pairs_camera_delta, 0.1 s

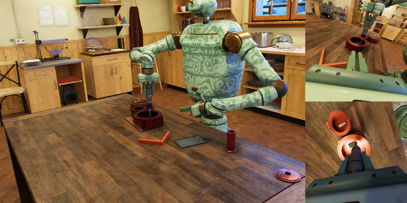R -23 -48 1647, 4 96 29, 97 -11 22, 36. L 156 40 1432, -72 7 70, 66 -25 71, 7. Base. Camera 615, -6 -96 -29

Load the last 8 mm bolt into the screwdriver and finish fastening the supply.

R: position x=+1 y=+3 z=+1 rotation rx=-0.1 ry=+0.1 rz=-0.1 grip=-10 | L: position x=+0 y=+0 z=+0 rotation rx=-0.1 ry=+0.1 rz=-0.1 grip=+1 | base forward=+0 left=+0 turn_left=+0.0
